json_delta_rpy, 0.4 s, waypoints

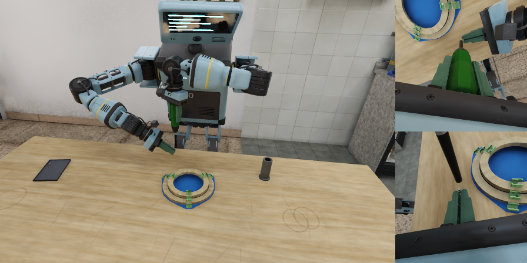R 398 -60 76, 0 83 -55, 100 0 -1, 2. L 404 -42 245, -1 0 -100, -61 -79 1, 34. Base. Camera 1271 146 656, -88 -9 -47, -12 99 2

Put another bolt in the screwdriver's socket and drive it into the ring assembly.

{"right": {"position": {"x": -0.2, "y": 8.8, "z": -0.5}, "rotation": {"roll": 0.0, "pitch": -0.1, "yaw": -0.1}, "grip": 0.00}, "left": {"position": {"x": -0.2, "y": -0.1, "z": 1.3}, "grip": 0.00}, "base": {"forward": -0.1, "left": -0.1, "turn_left": 0.0}}
